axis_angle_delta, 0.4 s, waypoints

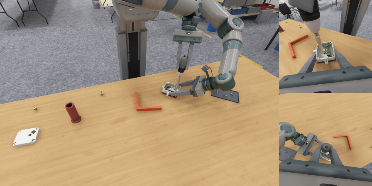R 526 78 194, 43 -25 -87, -49 -87 0, 33. L 509 81 27, -61 -56 -57, -68 74 0, 74. Base. Camera 1032 -314 589, -69 23 -69, 32 95 0

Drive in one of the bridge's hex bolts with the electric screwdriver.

right position: -0.1 0.0 -0.5; rotation: 0.60 -0.30 0.74 0.1; gripper: 0.0
left rotation: 0.92 0.37 0.15 0.1; gripper: 6.5
base: 0.0 0.0 0.0
